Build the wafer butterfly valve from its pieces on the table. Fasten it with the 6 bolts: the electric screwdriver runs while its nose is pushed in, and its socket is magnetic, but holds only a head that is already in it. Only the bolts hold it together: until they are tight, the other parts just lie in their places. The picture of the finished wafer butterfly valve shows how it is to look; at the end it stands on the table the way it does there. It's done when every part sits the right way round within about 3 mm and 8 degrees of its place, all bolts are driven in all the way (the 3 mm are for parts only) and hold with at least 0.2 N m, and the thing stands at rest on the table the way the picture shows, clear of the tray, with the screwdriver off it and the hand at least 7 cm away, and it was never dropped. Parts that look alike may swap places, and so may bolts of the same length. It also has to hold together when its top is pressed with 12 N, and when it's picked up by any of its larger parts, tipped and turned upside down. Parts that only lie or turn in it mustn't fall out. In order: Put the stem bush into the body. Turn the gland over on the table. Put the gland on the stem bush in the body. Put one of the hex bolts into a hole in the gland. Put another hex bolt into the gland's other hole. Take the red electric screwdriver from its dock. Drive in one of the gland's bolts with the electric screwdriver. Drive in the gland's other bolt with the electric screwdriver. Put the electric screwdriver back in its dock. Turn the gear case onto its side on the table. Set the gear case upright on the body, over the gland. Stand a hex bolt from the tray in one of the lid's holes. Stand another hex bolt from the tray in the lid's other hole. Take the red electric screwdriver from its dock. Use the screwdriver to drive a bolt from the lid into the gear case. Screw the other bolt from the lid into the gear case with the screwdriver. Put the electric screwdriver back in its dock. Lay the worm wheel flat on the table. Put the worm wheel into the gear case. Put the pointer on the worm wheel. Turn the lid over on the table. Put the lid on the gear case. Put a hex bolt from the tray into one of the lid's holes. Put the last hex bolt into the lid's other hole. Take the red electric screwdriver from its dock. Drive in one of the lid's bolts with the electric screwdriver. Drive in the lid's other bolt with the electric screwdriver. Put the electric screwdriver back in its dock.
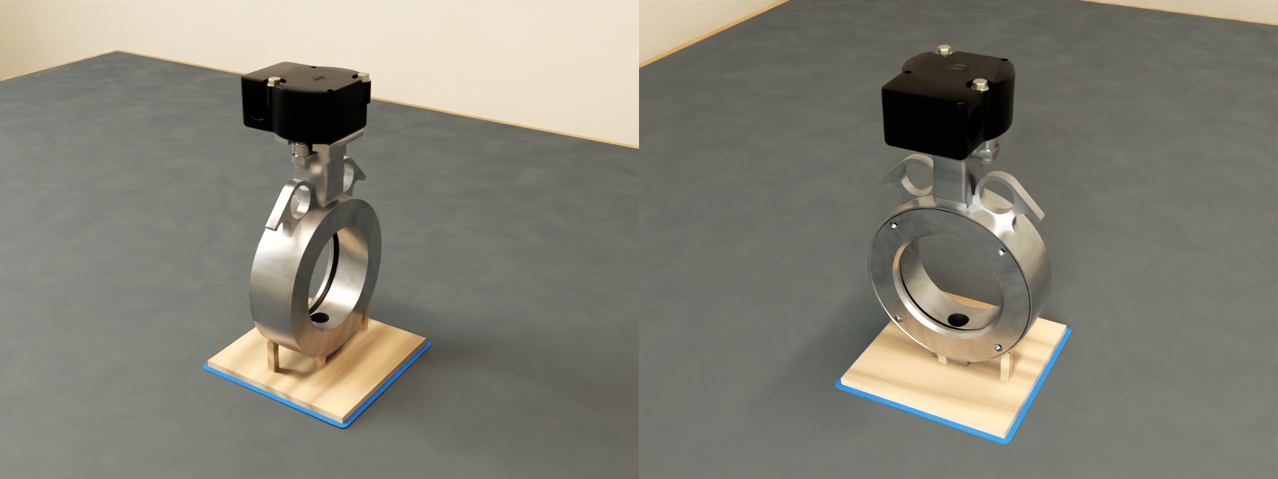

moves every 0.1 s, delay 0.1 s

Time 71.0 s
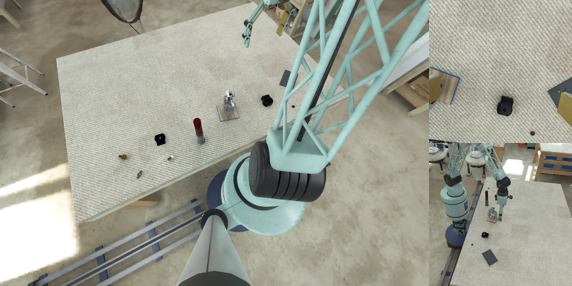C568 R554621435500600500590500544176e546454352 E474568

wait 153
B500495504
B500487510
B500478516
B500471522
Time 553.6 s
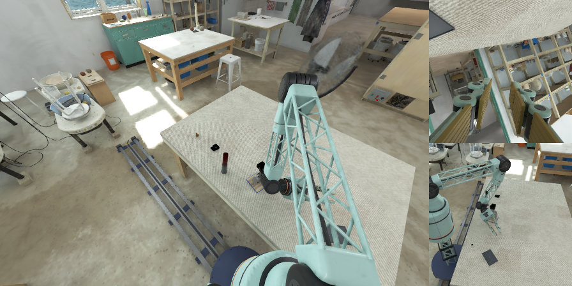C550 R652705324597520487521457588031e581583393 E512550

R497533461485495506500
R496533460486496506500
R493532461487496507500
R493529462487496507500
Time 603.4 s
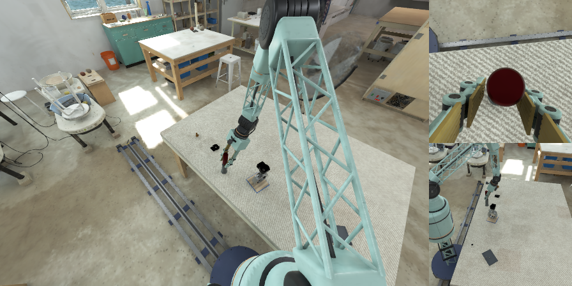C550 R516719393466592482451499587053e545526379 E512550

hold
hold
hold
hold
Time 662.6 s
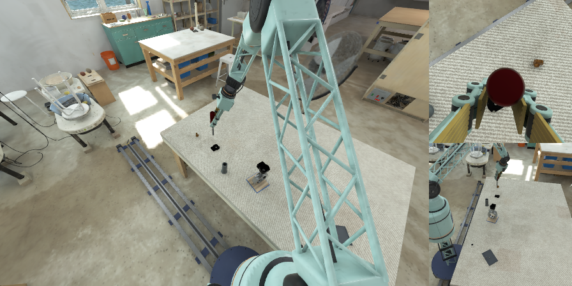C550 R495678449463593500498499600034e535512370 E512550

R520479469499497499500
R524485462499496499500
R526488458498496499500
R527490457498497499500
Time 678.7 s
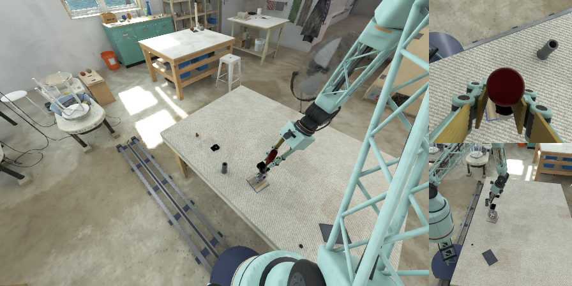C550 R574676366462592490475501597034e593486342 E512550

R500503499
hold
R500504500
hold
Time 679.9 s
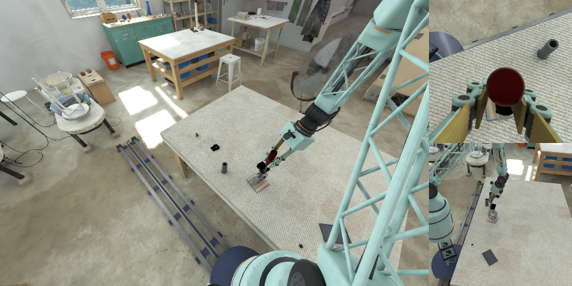C550 R575677366462592490475500597034e594486343 E512550

hold
R500504500
hold
hold
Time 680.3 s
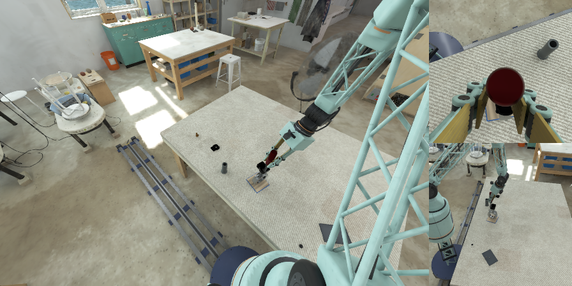C550 R575677366462592490475500597034e594486343 E512550

hold
hold
hold
hold
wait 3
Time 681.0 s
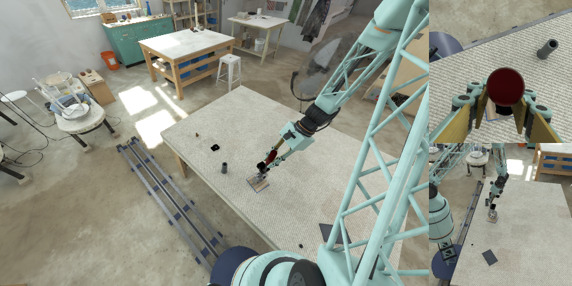C550 R575677366462592490475500597034e594486343 E512550

hold
hold
hold
hold
hold
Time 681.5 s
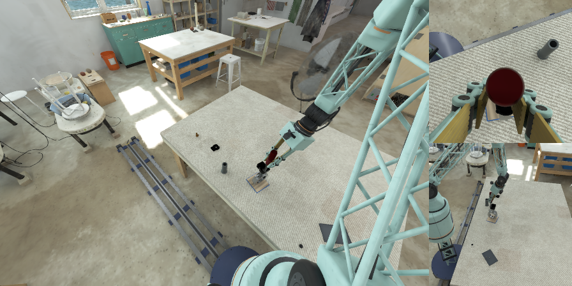C550 R575677366462592490475500597034e594486343 E512550

hold
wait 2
R499504500
hold
hold
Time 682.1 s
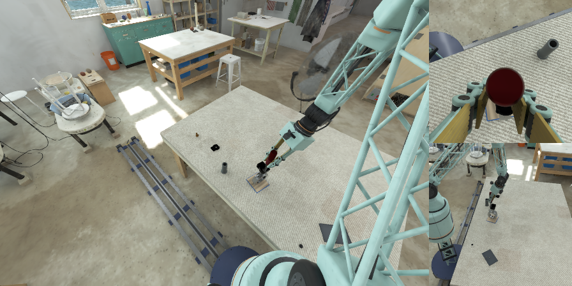C550 R575677366462592490475500597034e593486343 E512550

hold
hold
R500502500
R500496500
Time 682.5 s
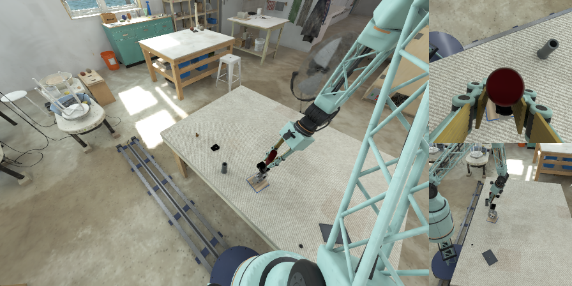C550 R574677366462592490475500597034e593486343 E512550

R500490500
R500485499
R500478499
R499475499
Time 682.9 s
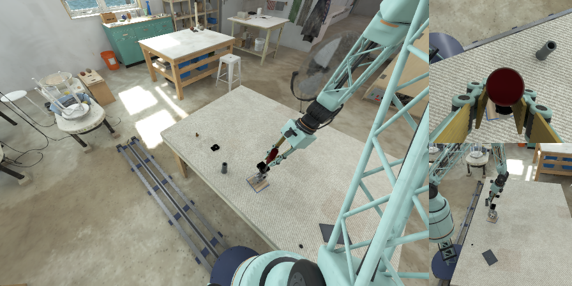C550 R574673366462592490475500597034e592483339 E512550

R496477502
R491483506
R481487511
R468490517
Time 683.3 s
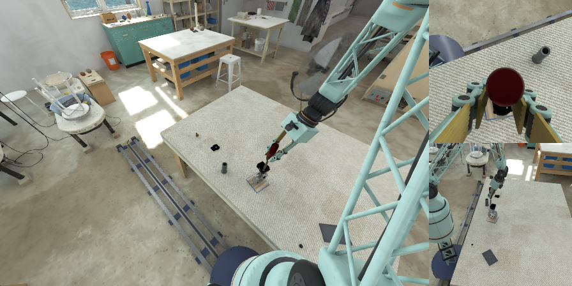C550 R571663368463592490475500597034e588476334 E512550

R459491522
R456492526
R458493528
R461496531
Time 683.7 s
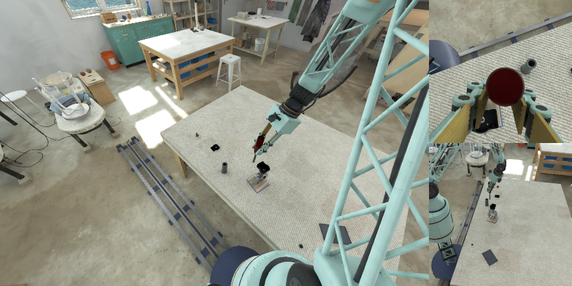C550 R554660377464593488474502597034e575475336 E512550

R463499534501500501500
R466502539
R469505543
R473508545
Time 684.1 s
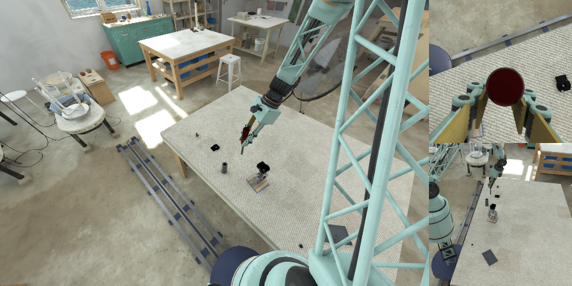C550 R538660393465593487474503596034e563479342 E512550

R476510546
R476511547
R476510547
R475509547
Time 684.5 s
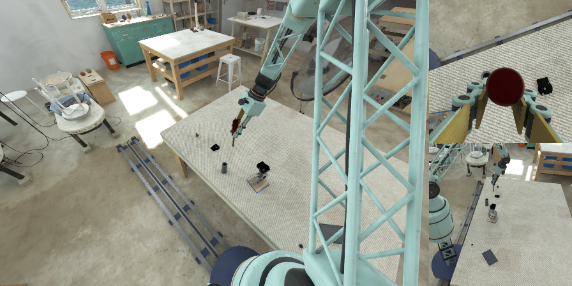C550 R527664413464592487473504596034e555489353 E512550

R476509547
R477511546
R479512544
R480512542503502502500
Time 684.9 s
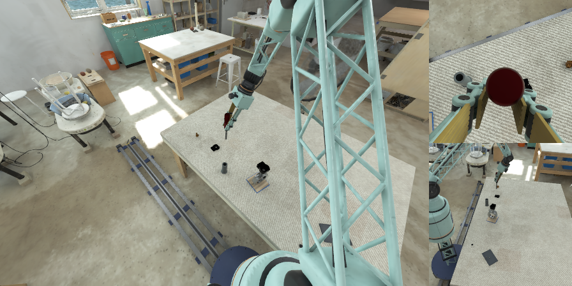C550 R516669433464592487473504596034e548502363 E512550

R483515537
R487522530503501502500
R490529523
R494535517
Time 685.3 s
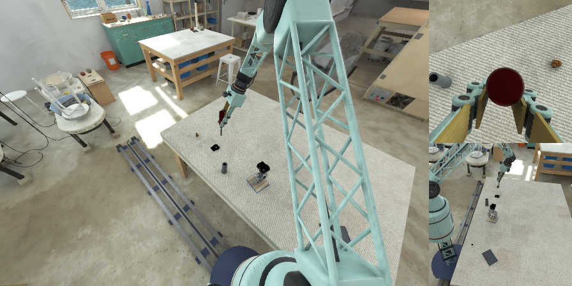C550 R509677447463592487474503596034e544515372 E512550

R497540511
R500545505
R502545502
R503540501
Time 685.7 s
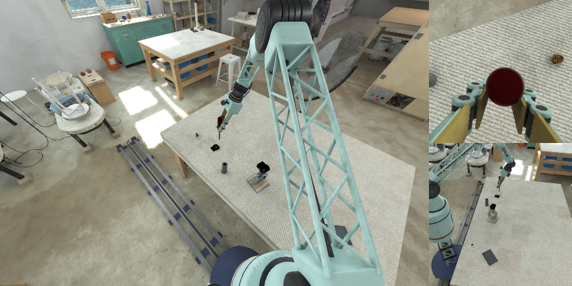C550 R507696451462592488474502597034e543529380 E512550

R503530501
R502520499
R502511499
hold
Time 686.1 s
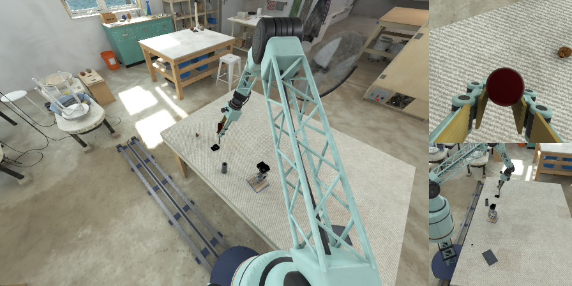C550 R508708451462592489474501597034e543539384 E512550

hold
hold
hold
hold
hold
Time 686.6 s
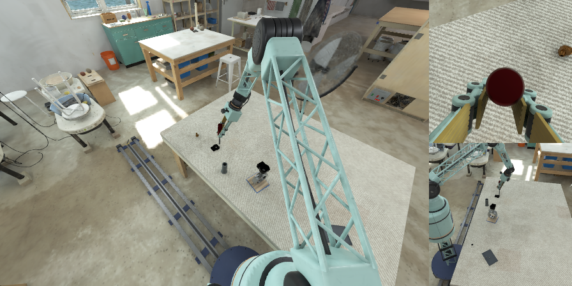C550 R508708451462592490475500597034e543539385 E512550

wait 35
R500501500
R500506500
R500510499
R500509499
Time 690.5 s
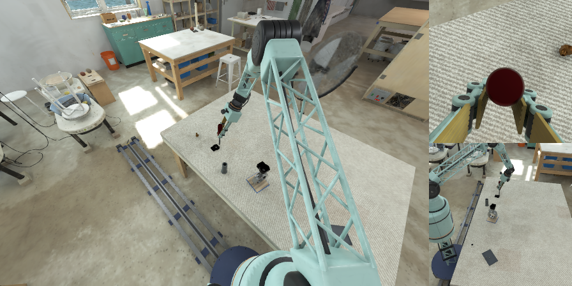C550 R508710451462592489474501597034e543541385 E512550

R501507500
R501505500
R500505499
R500503499
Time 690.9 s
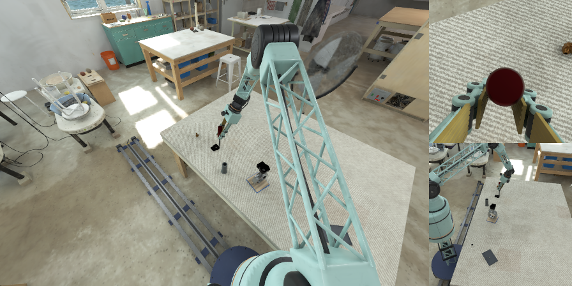C550 R508714451462592489475501597034e543543386 E512550

R500501500
R500500500
R500500500
R500501500
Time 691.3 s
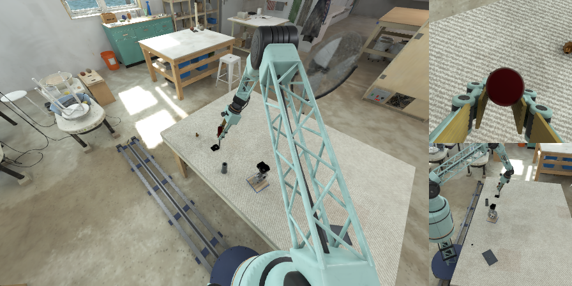C550 R508715451462592490475501597034e543544386 E512550

hold
R499500500
hold
hold
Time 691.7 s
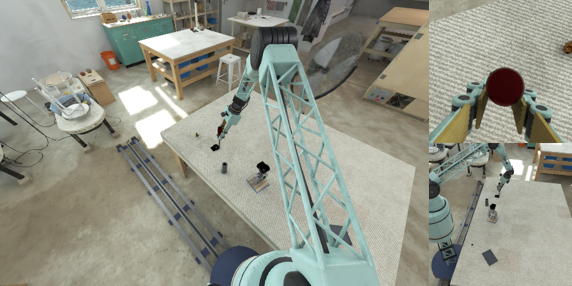C550 R508715451462592490475501597034e543545387 E512550

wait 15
R501499500
hold
R502499500
hold
R501500500
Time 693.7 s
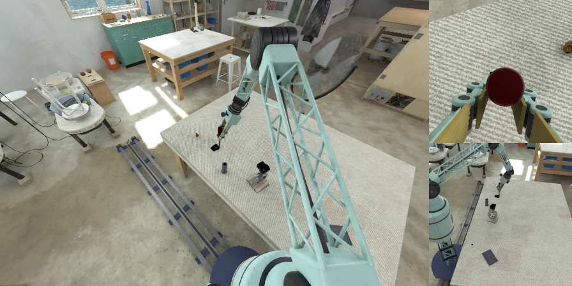C550 R508715451462592490475500597034e543545387 E512550

R500501500
hold
R500501500
hold
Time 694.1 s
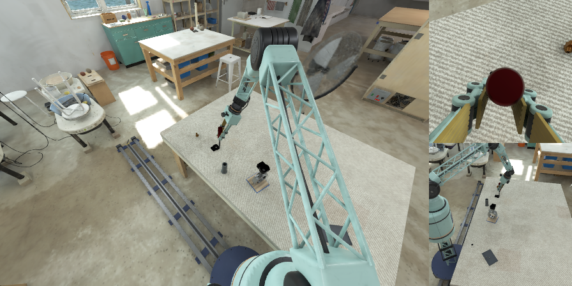C550 R508716451462592490475501597034e543545387 E512550

hold
hold
hold
hold
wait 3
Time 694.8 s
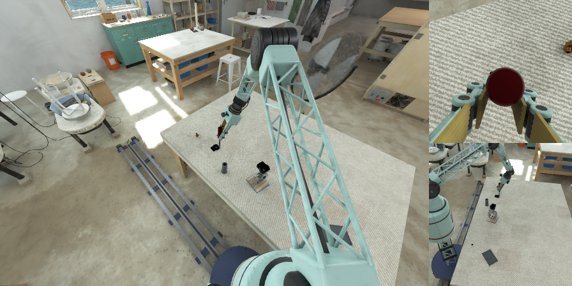C550 R508716451462592490475500597034e543545387 E512550

R500502500
R500503500
R500503500
R500503500
hold
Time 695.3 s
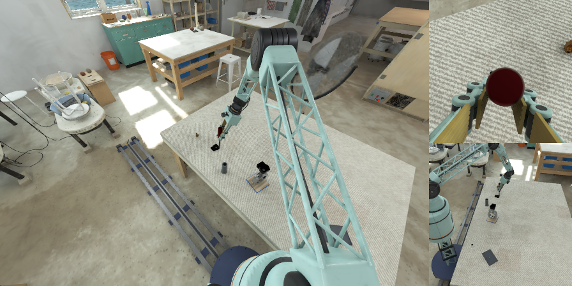C550 R508716451462592489475501597034e543546387 E512550

R500504500
hold
hold
R500503499
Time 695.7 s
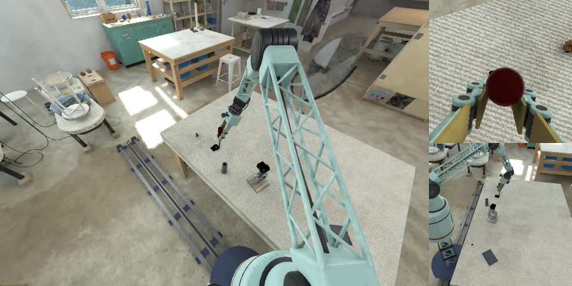C550 R508717451462592490475500597034e544546387 E512550

R499504499
hold
R500504499
hold
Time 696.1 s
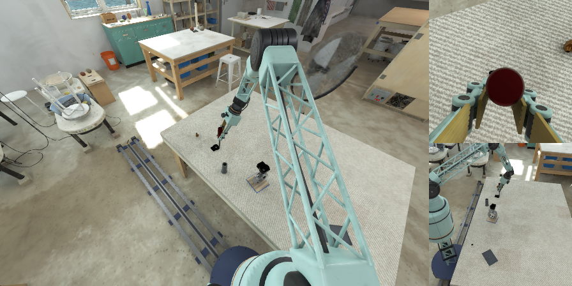C550 R508717451462592490475500597034e543546387 E512550

R500504499
hold
hold
R500505498
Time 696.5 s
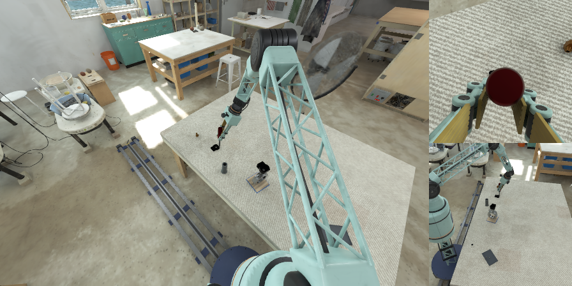C550 R508717451462592490475500597034e544546387 E512550

hold
R500504499
hold
hold
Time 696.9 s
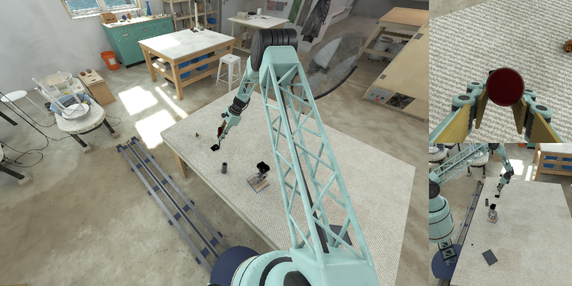C550 R508717451462592490475500597034e544546387 E512550

hold
R499505498
hold
hold
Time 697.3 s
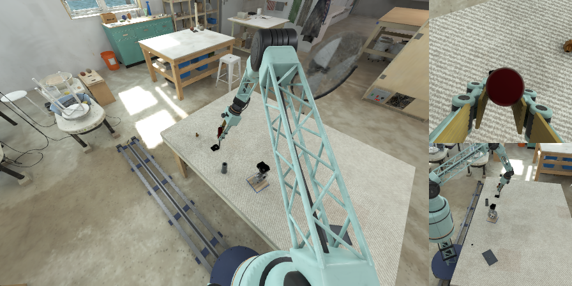C550 R508717451462592491475500597034e543546387 E512550

hold
hold
hold
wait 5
R500502499
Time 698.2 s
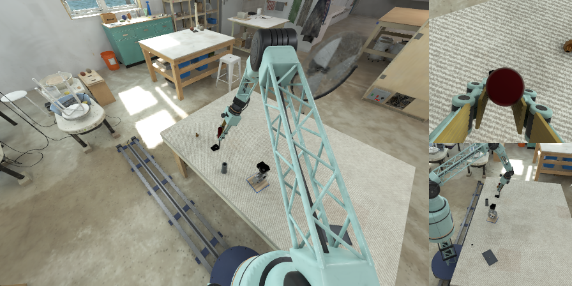C550 R508717451462592491475499597034e543546387 E512550

R500499499
R500495499
R500492498
R500486499
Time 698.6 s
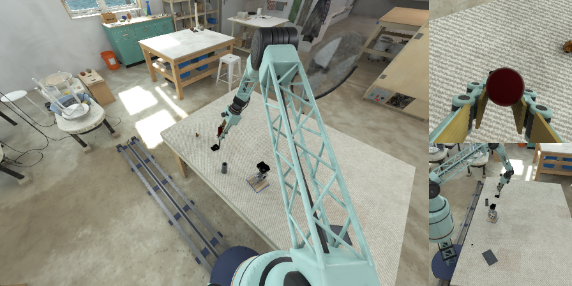C550 R508716451462592490475500597034e543545387 E512550

R500479500
R500479500
R500485500
R500492501
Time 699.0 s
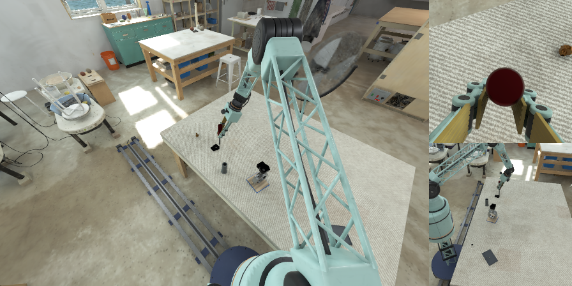C550 R508708450462592490475500597034e543539385 E512550

hold
hold
hold
hold
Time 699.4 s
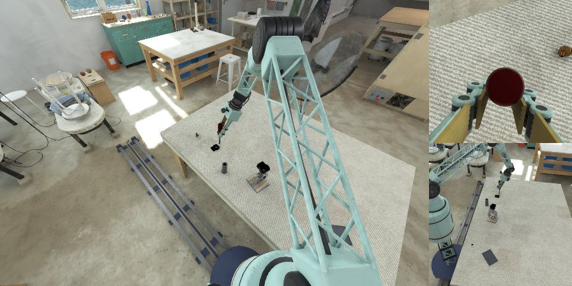C550 R508707451462592489475501597034e543539384 E512550

hold
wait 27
R500502501
R501508505
R501513507
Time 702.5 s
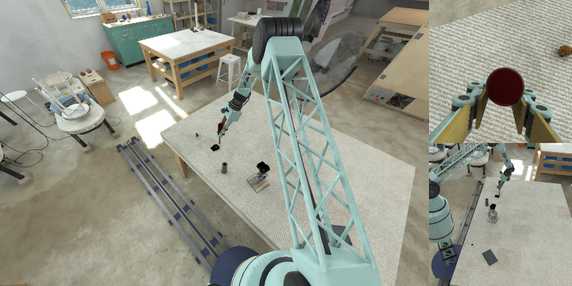C550 R508708451462592490475501597034e543539385 E512550

R501513507
R501509505
R501507503
R501505501
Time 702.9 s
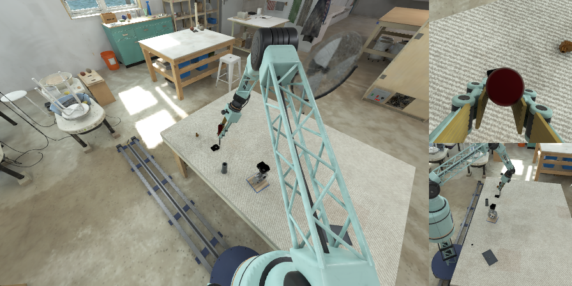C550 R509714454462592489474501597034e544545387 E512550

R500504500
R500503500
R500502500
R500501500
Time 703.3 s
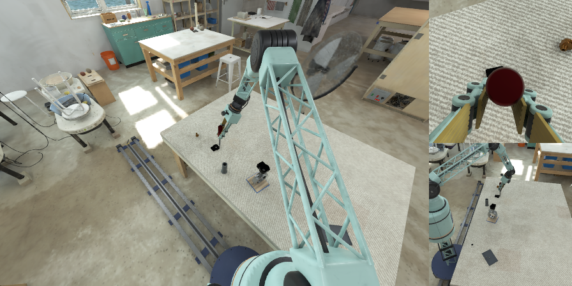C550 R509716454462592490475500597034e544547387 E512550

R500501500
hold
R500500500
R500500500
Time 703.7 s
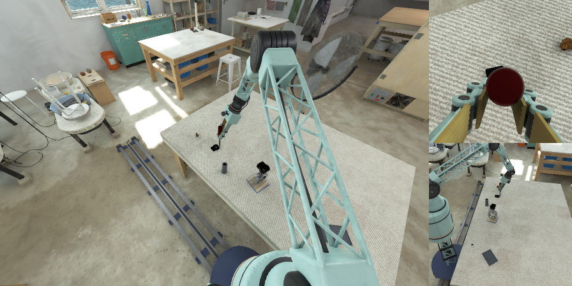C550 R509716454462592490475500597034e544548387 E512550

R500500499
hold
R500499498
R500499497
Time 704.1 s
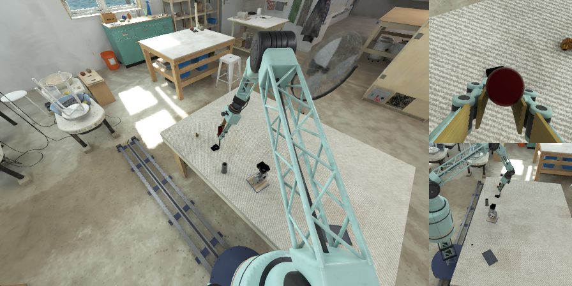C550 R509717454462592490475500597034e543548388 E512550

R500499497
hold
R500499499
hold
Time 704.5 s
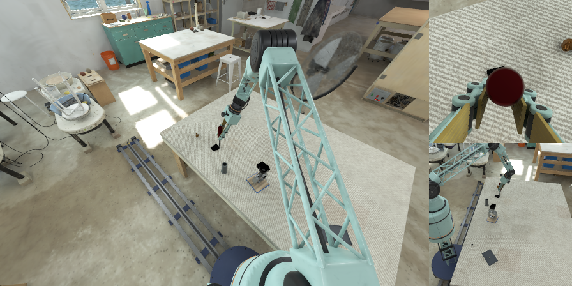C550 R509717453462592490475500597034e543547387 E512550

hold
hold
R500499501
hold
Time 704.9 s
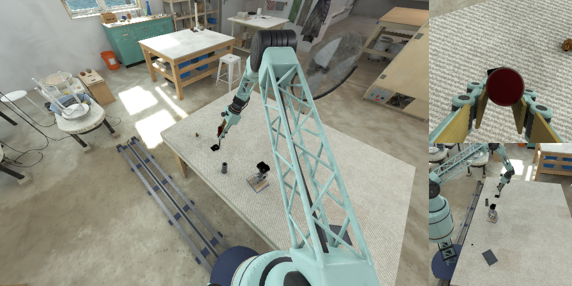C550 R508717453462592490475500597034e543547387 E512550

R500499501
hold
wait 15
R500497500
R501492500
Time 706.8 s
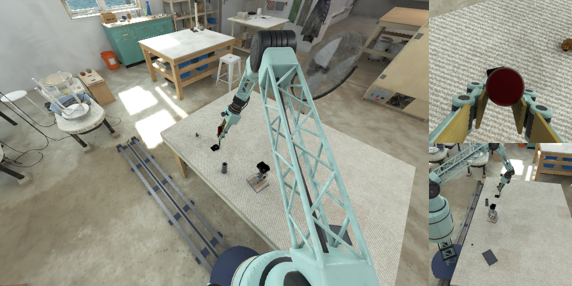C550 R508717453462592490475500597034e543547387 E512550

R501486500
R500483499
R499482497
R499482494
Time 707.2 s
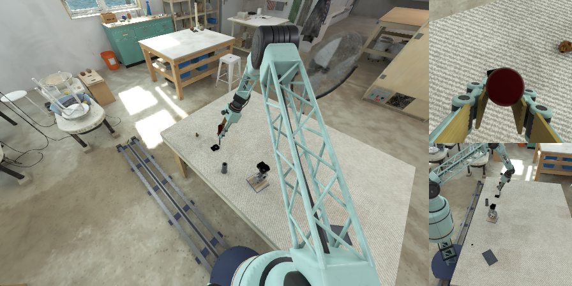C550 R508712453462592490475500597034e543543386 E512550

R499486494
R499495495
R500503497
hold
